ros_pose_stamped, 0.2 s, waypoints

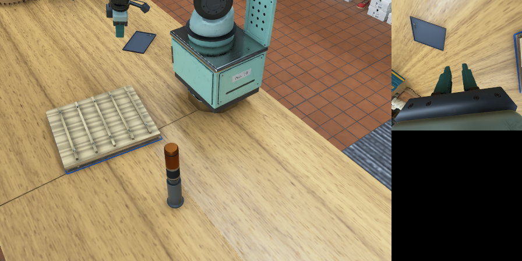R 184 -347 161, 1 -32 -95, 43 86 -28, 27. Camera 645 818 912, -39 -57 -73, -82 57 -1
pose: {position: {x: 0.1836, y: -0.3468, z: 0.1609}, orientation: {x: 0.218, y: 0.963, z: -0.156, w: 0.038}}
gripper: {position: 0.0271}

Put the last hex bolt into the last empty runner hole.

pose: {position: {x: 0.1493, y: -0.3813, z: 0.1595}, orientation: {x: 0.246, y: 0.947, z: -0.180, w: 0.104}}
